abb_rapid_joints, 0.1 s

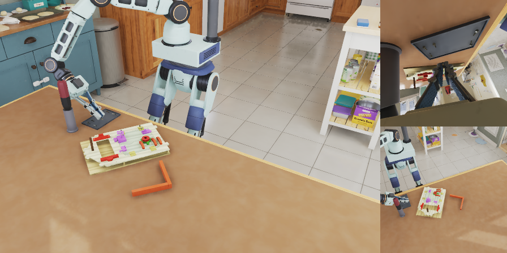R joints 32 68 4 76 40 73 35, 528 -66 53, -3 78 -62, -100 -2 3, 6. Torso joints 374. Base. Camera 1338 923 773, -71 -46 -54, -54 84 0
MoveAbsJ [31.6,68.4,3.5,75.7,40.5,73.0,34.7], vmax, fine, tool0;
g_MoveTo 6.3;
Set_torso [374.5];
Set_base [0.0,0.0,0.0];

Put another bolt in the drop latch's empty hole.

MoveAbsJ [25.1,59.7,1.4,85.2,39.9,64.9,40.0], vmax, fine, tool0;
g_MoveTo 6.1;
Set_base [0.0,0.1,0.0];
